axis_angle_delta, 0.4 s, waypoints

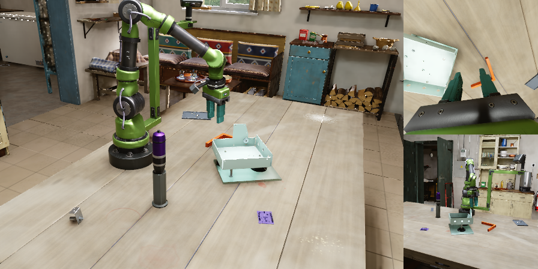R 264 166 925, 0 12 -99, -90 43 5, 40. Camera 668 -895 1361, -36 84 -41, 91 41 4

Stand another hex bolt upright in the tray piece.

position: -2.7 9.2 -2.5; rotation: 0.26 -0.07 0.96 6.7; gripper: 3.7
